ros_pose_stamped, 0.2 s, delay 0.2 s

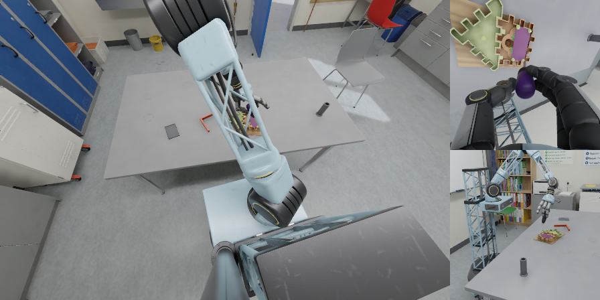R 590 -131 201, -18 -43 -89, -13 -88 45, 27, tips 0 -26 175, 30 10 177, 0 24 177, -30 95 176. Base. Camera 3 186 876, 47 -13 -88, -26 -96 0
pose: {position: {x: 0.5899, y: -0.1306, z: 0.2009}, orientation: {x: 0.967, y: -0.084, z: -0.074, w: 0.227}}
gripper: {position: 0.0266}
thumb: {thumb_x: 0.0000, thumb_y: -0.0258, thumb_z: 0.1754}
index: {index_x: 0.0303, index_y: 0.0098, index_z: 0.1772}
middle: {middle_x: 0.0000, middle_y: 0.0241, middle_z: 0.1766}
ring: {ring_x: -0.0303, ring_y: 0.0948, ring_z: 0.1760}
base: {forward: 0.0000, left: 0.0000, turn_left: 0.000}

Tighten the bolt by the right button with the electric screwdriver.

pose: {position: {x: 0.5898, y: -0.1304, z: 0.2011}, orientation: {x: 0.967, y: -0.084, z: -0.075, w: 0.228}}
gripper: {position: 0.0118}
thumb: {thumb_x: 0.0000, thumb_y: -0.0027, thumb_z: 0.1664}
index: {index_x: 0.0303, index_y: -0.0040, index_z: 0.1712}
middle: {middle_x: 0.0000, middle_y: 0.0026, middle_z: 0.1682}
ring: {ring_x: -0.0303, ring_y: 0.0945, ring_z: 0.1761}
